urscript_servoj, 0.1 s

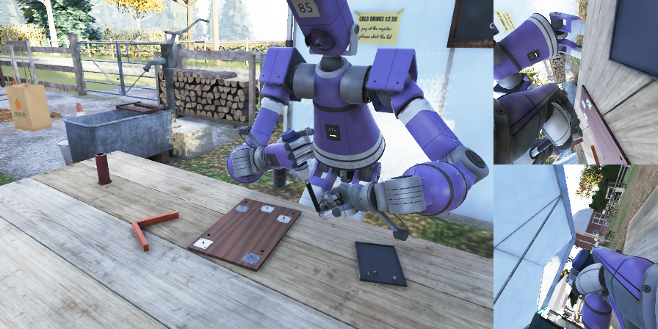R joints 62 5 -31 89 121 -49 23, 477 132 288, -55 73 42, 82 57 8, 0, tips 35 64 103, 20 38 68, 6 37 68, -9 33 62. L joints 66 47 -33 88 120 -89 -159, 482 144 93, 38 -80 -46, 92 39 9, 0, tips 19 -40 106, 19 -53 107, 7 -44 64, -10 -43 56. Torso joints 354. Base. Camera 1186 430 498, -77 -54 -35, -58 82 0
servoj([1.0843, 0.0930, -0.5379, 1.5595, 2.1180, -0.8520, 0.3977]) # right
rq_move(255) # right
set_thumb([0.035, 0.064, 0.103]) # right
set_index([0.020, 0.038, 0.068]) # right
set_middle([0.006, 0.037, 0.068]) # right
set_ring([-0.009, 0.033, 0.062]) # right
servoj([1.1523, 0.8193, -0.5677, 1.5323, 2.0908, -1.5584, -2.7676]) # left
rq_move(255) # left
set_thumb([0.019, -0.040, 0.106]) # left
set_index([0.019, -0.053, 0.107]) # left
set_middle([0.007, -0.044, 0.064]) # left
set_ring([-0.010, -0.043, 0.056]) # left
set_torso([0.354])
set_base([0.000, 0.000, 0.0000])

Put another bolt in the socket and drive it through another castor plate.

servoj([1.0844, 0.0931, -0.5387, 1.5609, 2.1172, -0.8514, 0.3985]) # right
set_thumb([0.035, 0.066, 0.102]) # right
set_index([0.021, 0.045, 0.058]) # right
set_middle([0.005, 0.044, 0.059]) # right
set_ring([-0.010, 0.044, 0.054]) # right
servoj([1.1644, 0.8112, -0.5702, 1.5232, 2.0876, -1.5620, -2.7628]) # left
set_thumb([0.018, -0.046, 0.103]) # left
set_index([0.020, -0.047, 0.103]) # left
set_base([0.000, 0.000, 0.0001])
